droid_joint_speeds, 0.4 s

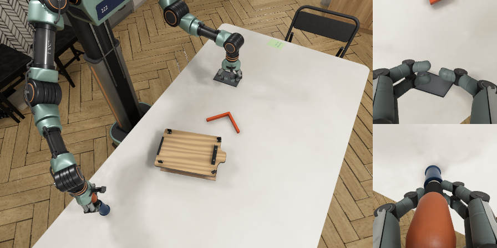R joints 14 47 48 46 -73 21, 407 -657 120, 2 -4 -100, 63 -77 5, 23, tips 0 -24 145, 12 18 147, -12 14 146. L joints 35 -6 53 -5 -88 28, 592 177 139, 0 0 -100, -91 -41 0, 11, tips 0 15 130, 12 -14 131, -12 -13 131. Torso joints 869. Base. Camera 910 -685 1088, -32 45 -83, 86 52 -5

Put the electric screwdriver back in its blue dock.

[0.02, 0.00, -0.03, -0.01, 0.00, -0.02, 0.49, 0.000, -0.043, 0.003, 0.000, 0.052, 0.000, 0.000, 0.066, 0.001, 0.00, 0.00, 0.00, 0.00, 0.00, 0.00, 0.91, 0.000, 0.000, 0.000, 0.000, 0.000, 0.000, 0.000, 0.000, 0.000, 0.000, 0.000, 0.000, 0.000]
